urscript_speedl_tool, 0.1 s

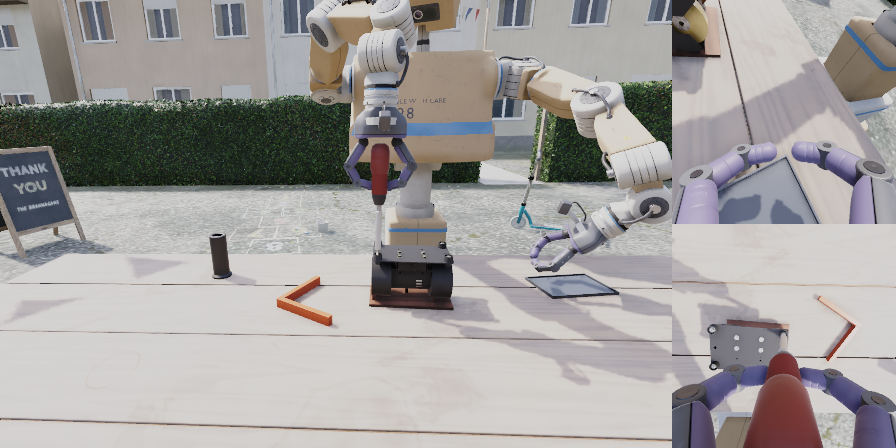R 77 129 648, -1 100 -4, -100 -1 8, 23, tips 0 -20 130, 0 19 129. L 430 312 739, -61 66 44, 34 -27 90, 12, tips 0 15 130, 0 -14 130. Base. Camera 366, -1 28 96, 100 2 0

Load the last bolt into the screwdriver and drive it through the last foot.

speedl(in_tool([0.000, 0.000, 0.000, 0.00, 0.00, 0.00]), a=5) # right
rq_move(240) # right
set_thumb([0.000, 0.000, 0.000]) # right
set_index([0.000, 0.000, 0.000]) # right
speedl(in_tool([0.000, 0.000, 0.000, 0.00, 0.00, 0.00]), a=5) # left
rq_move(230) # left
set_thumb([0.000, 0.000, 0.000]) # left
set_index([0.000, 0.000, 0.000]) # left
set_base([0.000, 0.000, 0.00])
